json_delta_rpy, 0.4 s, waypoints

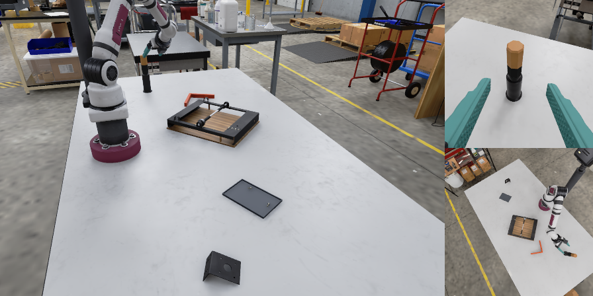R 218 485 216, -24 78 -58, 96 27 -3, 70. Camera 53 -998 575, 29 81 -52, 94 -33 1

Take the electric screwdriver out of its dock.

{"arm": {"position": {"x": -27.9, "y": 61.8, "z": 0.3}, "rotation": {"roll": 1.8, "pitch": -1.1, "yaw": -0.7}}}
